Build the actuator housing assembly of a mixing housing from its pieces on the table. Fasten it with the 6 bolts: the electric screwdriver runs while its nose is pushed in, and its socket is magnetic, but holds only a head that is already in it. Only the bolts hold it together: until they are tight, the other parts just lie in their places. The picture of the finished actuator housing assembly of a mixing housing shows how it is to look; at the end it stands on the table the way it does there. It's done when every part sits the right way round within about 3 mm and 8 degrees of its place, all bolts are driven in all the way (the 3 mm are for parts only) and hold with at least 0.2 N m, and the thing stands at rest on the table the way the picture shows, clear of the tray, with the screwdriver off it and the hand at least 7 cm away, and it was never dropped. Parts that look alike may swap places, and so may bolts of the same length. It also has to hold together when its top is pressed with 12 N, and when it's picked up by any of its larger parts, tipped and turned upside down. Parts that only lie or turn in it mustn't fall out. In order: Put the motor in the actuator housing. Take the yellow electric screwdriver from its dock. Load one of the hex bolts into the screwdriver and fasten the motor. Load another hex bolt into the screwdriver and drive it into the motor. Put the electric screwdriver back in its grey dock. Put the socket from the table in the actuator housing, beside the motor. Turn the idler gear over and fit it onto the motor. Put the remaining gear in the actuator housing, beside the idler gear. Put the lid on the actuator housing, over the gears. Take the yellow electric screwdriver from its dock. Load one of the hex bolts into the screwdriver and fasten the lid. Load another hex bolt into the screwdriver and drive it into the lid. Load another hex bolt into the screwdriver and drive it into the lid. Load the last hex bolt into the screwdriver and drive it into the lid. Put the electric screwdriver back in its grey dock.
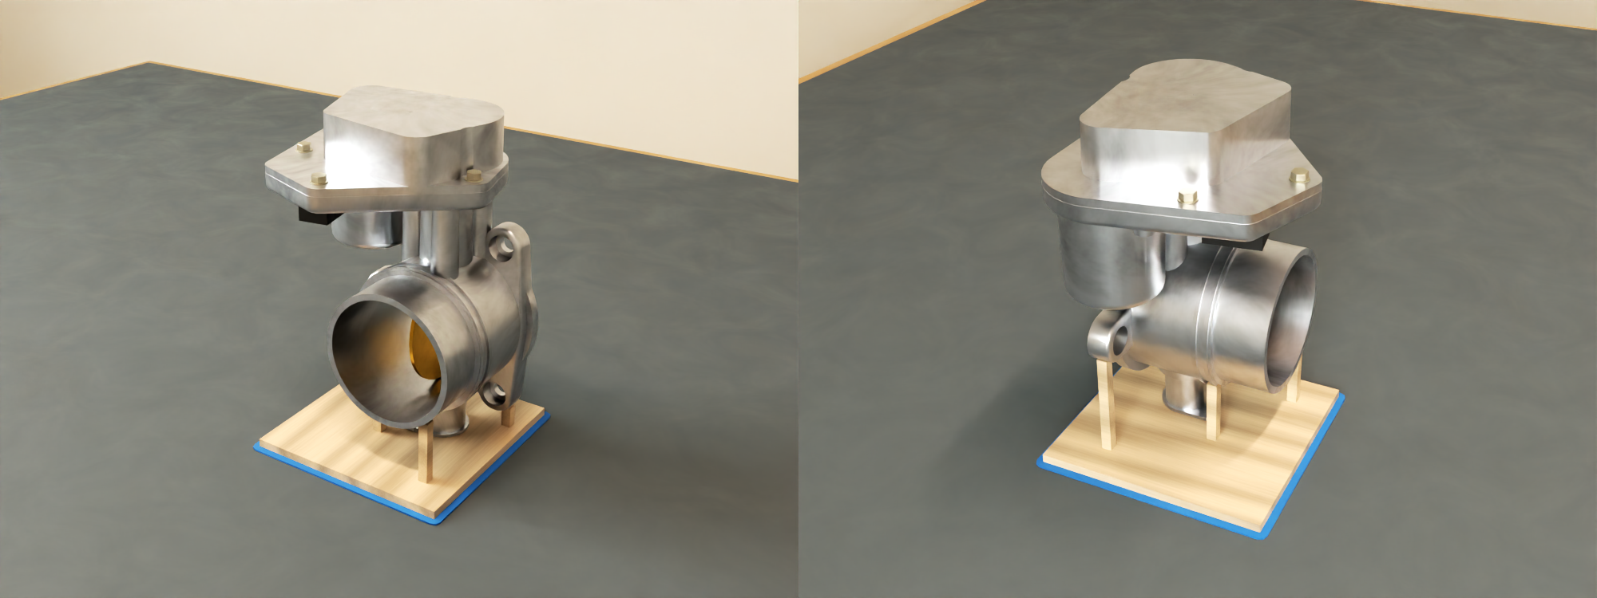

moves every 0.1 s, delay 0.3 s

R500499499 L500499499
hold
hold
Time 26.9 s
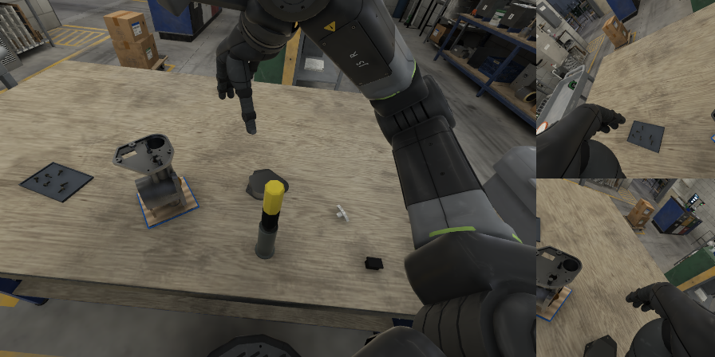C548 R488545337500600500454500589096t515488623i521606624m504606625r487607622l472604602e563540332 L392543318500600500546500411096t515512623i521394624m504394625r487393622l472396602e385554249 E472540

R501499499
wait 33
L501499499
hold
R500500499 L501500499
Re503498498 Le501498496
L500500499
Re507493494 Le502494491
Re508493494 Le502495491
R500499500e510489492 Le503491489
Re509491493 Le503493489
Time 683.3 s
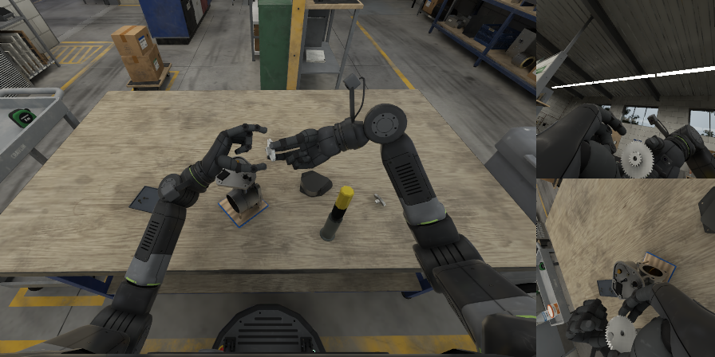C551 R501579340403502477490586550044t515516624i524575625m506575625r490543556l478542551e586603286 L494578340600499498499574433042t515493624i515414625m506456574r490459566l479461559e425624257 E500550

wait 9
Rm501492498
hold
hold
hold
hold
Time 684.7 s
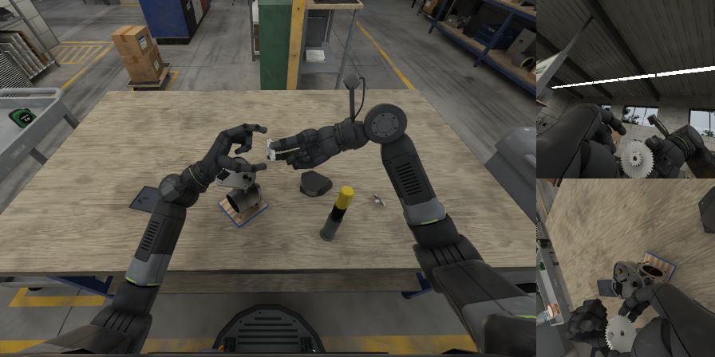C551 R501579340403502477490586550044t515516624i524575625m506575625r490543556l478542551e586603286 L494578340600499498499574433042t515493624i515414625m506456574r490459566l479461559e425624257 E500550

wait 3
L501500498500497500500
L502500497501493500500
L503500495501488499500e502505481
L504499494502484499500e500505478
L504500493501484499500e498504478
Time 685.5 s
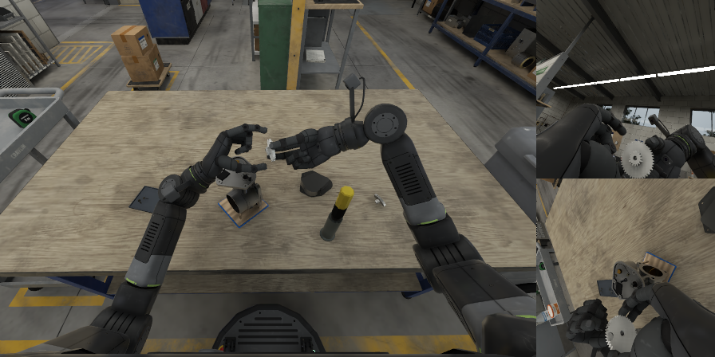C551 R501579340403502477490586550044t515516624i524575625m507575625r490543556l478542551e586603286 L494578340600499502501574433042t515493624i515414625m506456574r490459566l479461559e426624255 E500550

L505500494501486499500e501504482
L507500498501491499500
L509500500
hold
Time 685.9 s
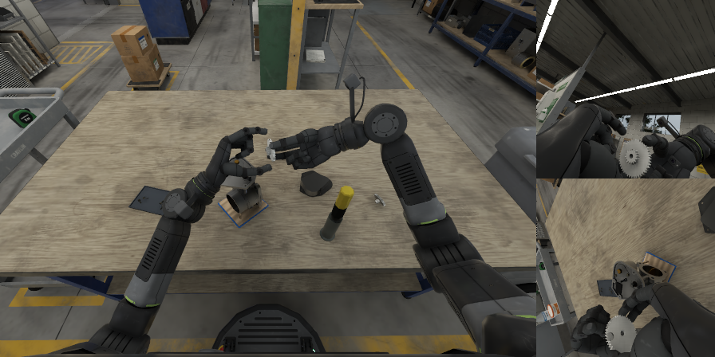C551 R501578340403502477490586550044t515516624i524575625m507575625r490543556l478542551e586603286 L495578339598498521516575436042t515493624i515414625m506456574r490459566l479461559e426626248 E500550

L503500501
hold
hold
L499499499
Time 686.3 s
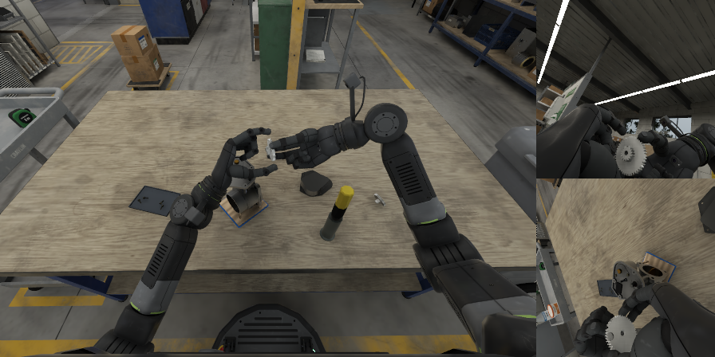C551 R501578340403502477490586550044t515516624i524575625m507575625r490543556l478542551e586603286 L498578339597497525518575437042t515493624i515414625m506456574r490459566l479461559e428626247 E500550

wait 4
Rt501515497
hold
hold
Rm499492498
Rt501515498
hold
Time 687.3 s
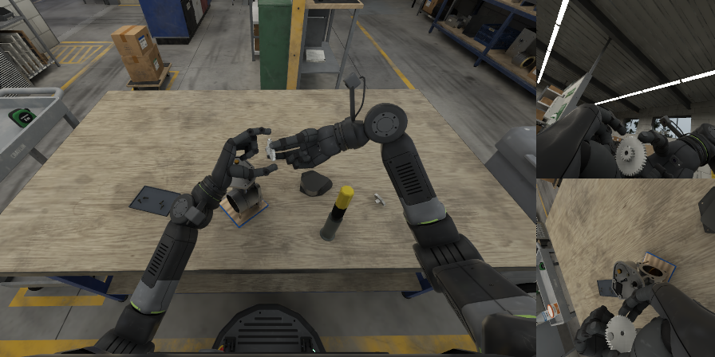C551 R501578340403502477490586550044t515517624i524575625m507575625r490543556l478542551e586603286 L498578339597497525518575437042t515493624i515414625m506456574r490459566l479461559e428626247 E500550

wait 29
Lt500499500i500501500
Rt500515497 Lt500494500i500506500
hold
Lt500495500i500505500
Lt500496500i500505500
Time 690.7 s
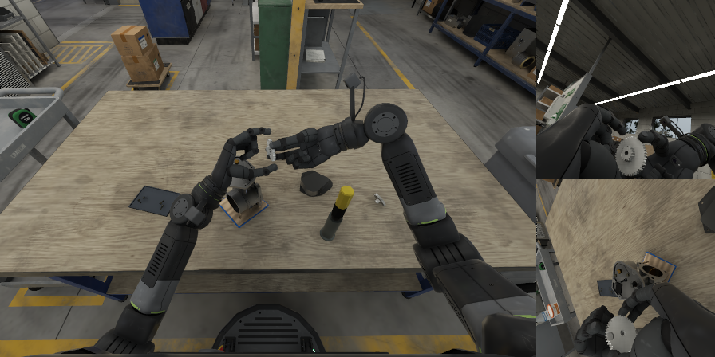C551 R501578340403502477490586550044t515517624i524575625m506575625r490543556l478542551e586603286 L498578339597497525518575437042t515492624i515414625m506456574r490459566l479461559e428626247 E500550

Rt501515498 Lt500497500i500505500
Lt500501500i500505500
Lt500501500i500500501
Lt500493500i500506500m500500499
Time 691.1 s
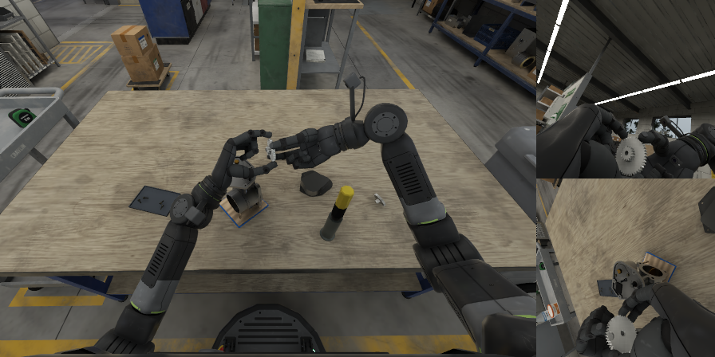C551 R501578340403502477490586550043t515517624i524575625m506575625r490543556l478542551e586603286 L498578339597497525518575437032t515486624i515422625m506456574r490459566l479461559e428626247 E500550

Lt500486499i501513498m500500497r500500497l500500498
Lt501481497i502518496
Lm500500497r500500497l501500497
Lt501481497i502518496m500500497r500500497
Lm500500497l501499497
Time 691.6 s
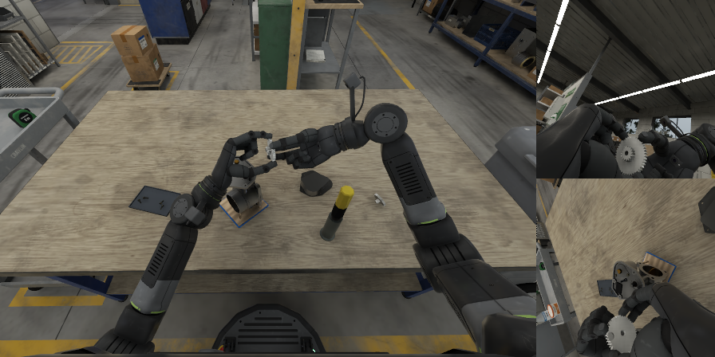C551 R501578340403502477490586550043t515517624i524575625m506575625r490543556l478542551e586603286 L498578339597497525518575437029t515485624i515425626m506456572r490459564l479461558e428626247 E500550

Lm500500497r500500497
Lm500500497l500500498
Lt502481497m500500497r500499497l500500498
Lm500500497
Lr500499498l500499498
Rm501492498 Lm500499498
Lr499499499l500499499
hold
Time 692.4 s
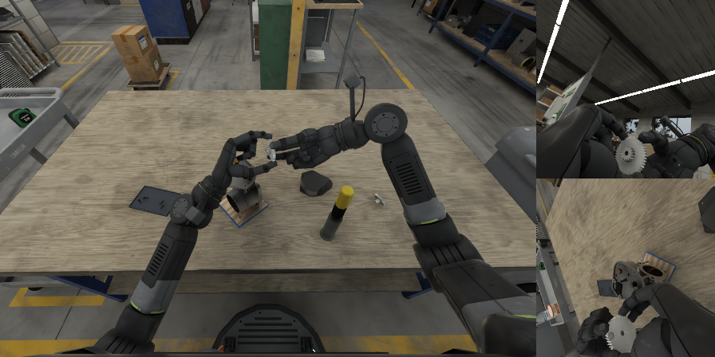C551 R501578340403502477490586550043t515517624i524575625m506575625r490543556l478542551e586603286 L498578339597497525518575437029t515484624i515425625m506456564r490459557l479460552e428626247 E500550

Lr500499499l500499500
Lr500499499
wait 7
Rt502515498
hold
hold
hold
hold
hold
hold
Rm499492498
hold
hold
hold
hold
hold
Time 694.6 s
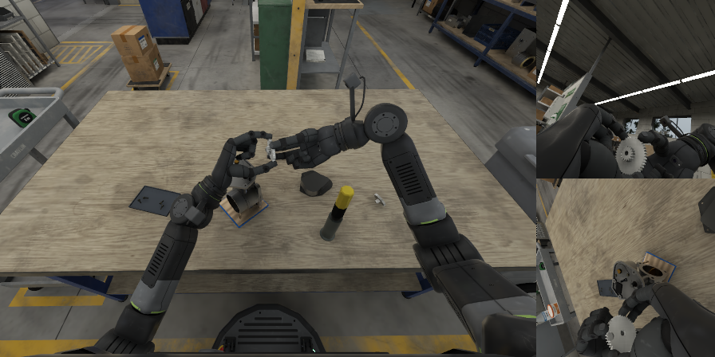C551 R501578340403502477490586550043t515517624i524575625m506575625r490543556l478542551e586603286 L498578339597497525518575437029t515484624i515425625m506455563r490457556l478459551e428626247 E500550

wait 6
Rt500515497
Rm500493498
Rt500507499i499497500m500497499
Rt501500500i500501500m500499500
Rt500499500m500501500
Rt500498500i500501500m500502500
Rt500498500i500502500m500502500
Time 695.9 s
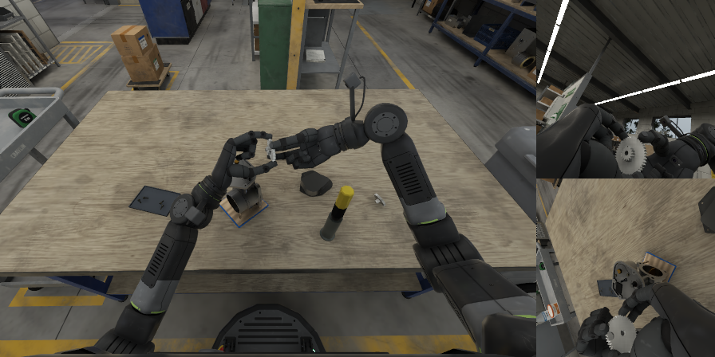C551 R501578340403502477490586550046t515515624i524576625m506576625r490543556l478542551e586603286 L498578339597497525518575437029t515484624i515425625m506455563r490457556l478459551e428626247 E500550

Rt500497500i500503500m500503500
Rt500492500i500509500m500508500r500499502l501498502
Ri500509500m500509500r500498506l501498505
Rr500499504l501498505
Rl500499503
Rr500500502l500500502
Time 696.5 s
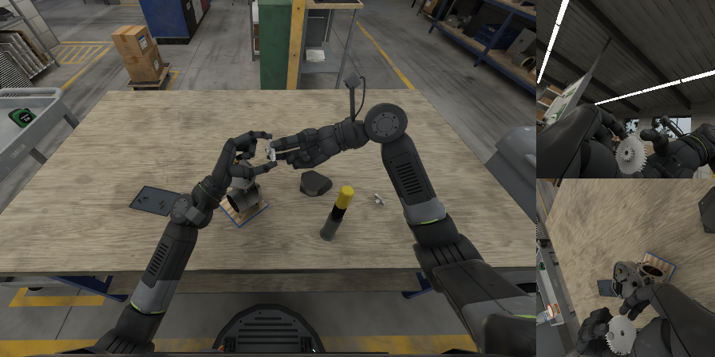C551 R501578340403502477490586550059t515509624i524583625m506583625r490542557l479540552e586603286 L498578339597497525518575437029t515484624i515425625m506455563r490457556l478459551e428626247 E500550

Rl500500502
Rr500500502
Rr500500502l500500502 Li502517497
R504499501r500500502
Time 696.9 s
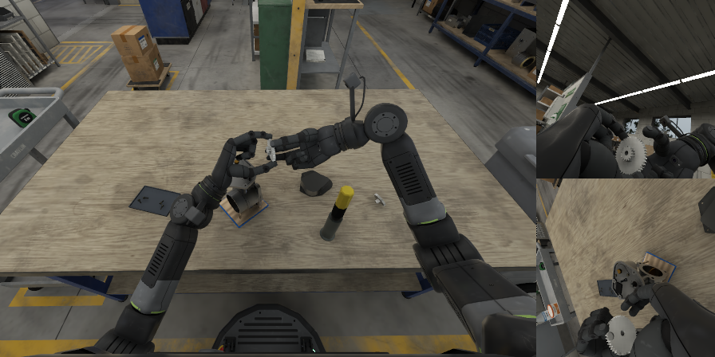C551 R501578340403502477490586550066t515506624i524587625m506587625r490541561l479539556e586603286 L498578339597497525518575437029t515484624i515425625m506455563r490457556l478459551e428626247 E500550

R511499502r500500502
R521499504l500500501
R527499505r500499501
R528498506r500499501
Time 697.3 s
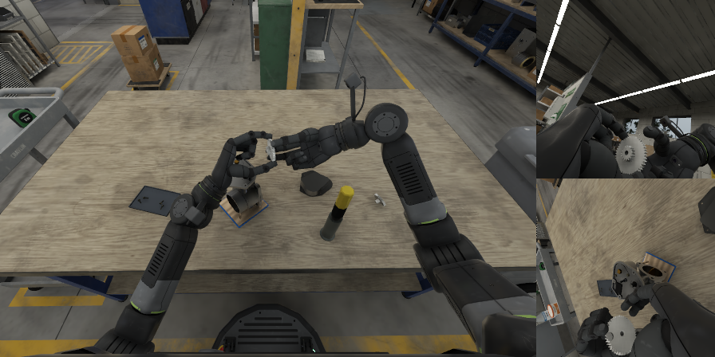C551 R503578340403502477490586550066t515506624i524587625m506587625r490541565l479539559e587602286 L498578339597497525518575437029t515484624i515425626m506455563r490457556l478459551e428626247 E500550

R523498505
R515498503
R506499501
hold
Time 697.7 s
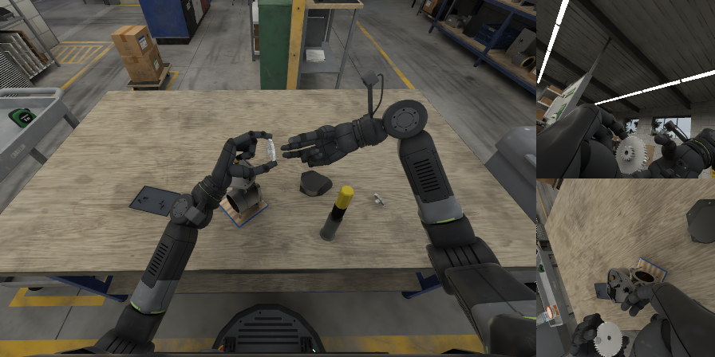C551 R513578343403502477490586550066t515506624i524587625m506587625r490540566l478539560e592601284 L498578339597497525518575437029t515484624i515425626m506455563r490457556l478459551e428626247 E500550

hold
hold
hold
hold
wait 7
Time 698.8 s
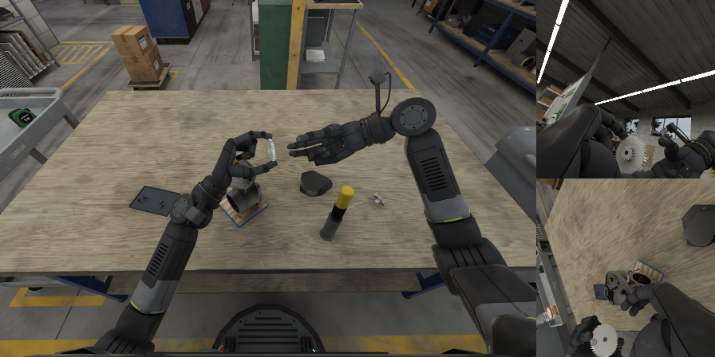C551 R515578343403502477490586550066t515506624i524587625m506587625r490540566l478539560e593600283 L498578339597497525518575437029t515484624i515425626m506455563r490457556l478459551e428626247 E500550

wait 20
Lt501481496
hold
hold
hold
Lt501482497
hold
hold
hold
hold
hold
hold
hold
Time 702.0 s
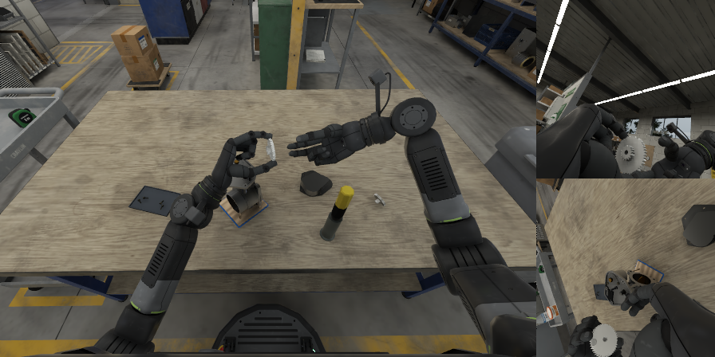C551 R515578343403502477490586550066t515506624i524587625m506587625r490540566l478539560e593600283 L498578339597497525518575437028t515483624i515424626m506455563r490457556l478459551e428626247 E500550

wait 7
R500499500501500500500 L497499499
R501500501503499500500 L489499497
R502502501505498499500 L480499494
R503503502507497498500 L472501493500502501500
R504503502509496497500 L471503496502506504500e472493501
R505503503511496497500 L478506503504512510500
R506504504513495496500 L486507510506518515500
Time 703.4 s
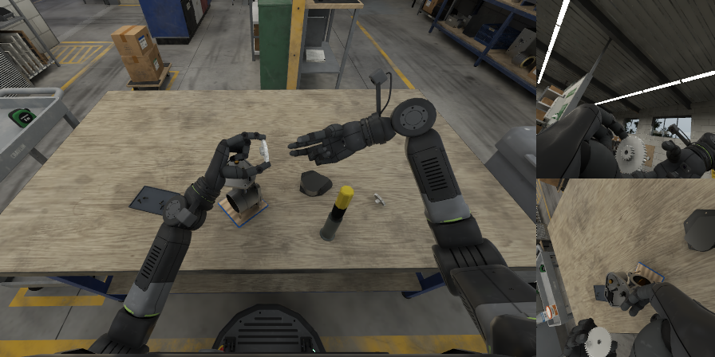C551 R515578343403504475489584554066t515506624i524587625m506587625r490540566l478539560e593600283 L493578338597498525518575437028t515483624i515424626m506455563r490457556l478459551e426626245 E500550

R507505506515494496500 L490508514506520519500
R508505507516493495500 L492507515504520522500
R508505506516494496500 L493507514503517524500
R508505504516494496500 L493506513502514526500
